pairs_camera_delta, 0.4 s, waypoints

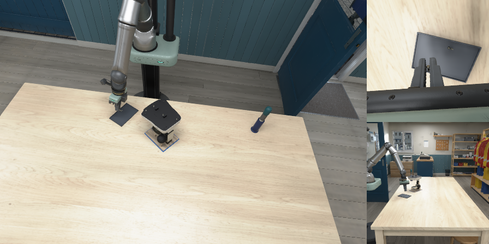R -366 -79 1164, -25 64 73, 26 -68 69, 6. Base. Camera 1788, 9 -57 -82

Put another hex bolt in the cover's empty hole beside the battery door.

position x=+73 y=-32 z=-65 rotation rx=-6.4 ry=-27.7 rz=-2.8 grip=-6 | base forward=+0 left=+0 turn_left=+0.0
